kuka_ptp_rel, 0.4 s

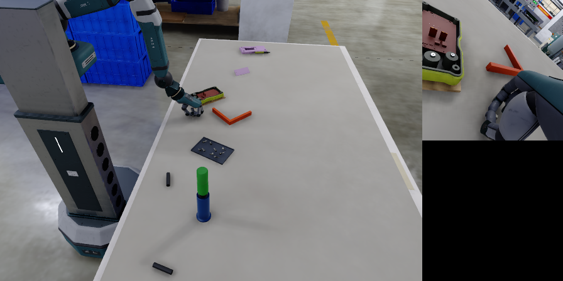R joints 85 64 111 -32 5, 122 -506 756, 6 -1 -100, 1 -100 1, 0, tips 18 38 106, 19 51 108, 7 45 66. Torso joints 710. Base. Camera -927 -728 1551, 74 10 -66, 13 -99 0

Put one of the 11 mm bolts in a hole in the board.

PTP_REL {A1 -0.09, A2 -0.57, A3 0.80, A4 0.16, A5 -7.78}
SET_thumb({thumb_x -1.2, thumb_y 0.9, thumb_z 0.1})
